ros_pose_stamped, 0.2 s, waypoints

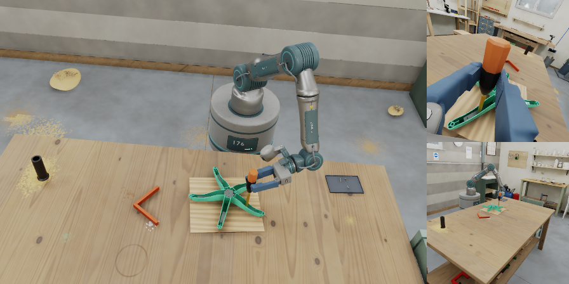R 557 8 171, 33 -91 -23, -94 -34 -1, 31. Base. Camera 1503 -129 1283, -71 -1 -70, -6 100 6
pose: {position: {x: 0.5570, y: 0.0084, z: 0.1710}, orientation: {x: 0.642, y: -0.452, z: 0.508, w: 0.353}}
gripper: {position: 0.0310}
base: {forward: 0.0000, left: 0.0000, turn_left: 0.000}

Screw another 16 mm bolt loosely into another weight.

pose: {position: {x: 0.5579, y: 0.0083, z: 0.1699}, orientation: {x: 0.646, y: -0.452, z: 0.504, w: 0.353}}
gripper: {position: 0.0218}
base: {forward: 0.0000, left: 0.0005, turn_left: 0.000}
